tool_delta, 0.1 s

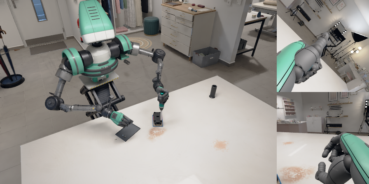R -71 859 895, 81 59 3, 38 -48 -79, 4, tips 18 33 106, 18 61 108, 6 44 74, -10 40 66, -22 39 60. L 85 714 925, -55 0 -84, -84 3 55, 0, tips 66 -95 80, 22 -37 67, 5 -35 68, -11 -30 63, -27 -37 70. Base. Camera 1738, -2 58 82, 100 4 0

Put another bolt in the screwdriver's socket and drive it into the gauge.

R500500500500500500501t500500500i500500500m500500500r500500500l500500500 L500501499500499500500t499499500i500498495m501498495r500497496l500500499
